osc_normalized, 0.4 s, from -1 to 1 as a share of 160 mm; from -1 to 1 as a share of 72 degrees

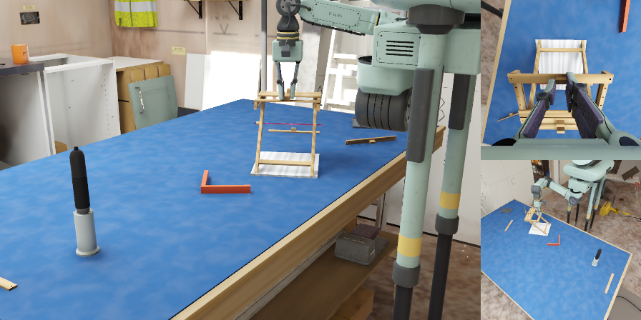R 595 -196 230, 0 0 -100, 89 45 0, 17. Base. Camera -184 1107 529, 56 -77 -32, -81 -59 -1

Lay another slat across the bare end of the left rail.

[0.001, 0.001, -0.023, 0.000, 0.000, 0.000, 0.81, 0.000, 0.000, 0.000]
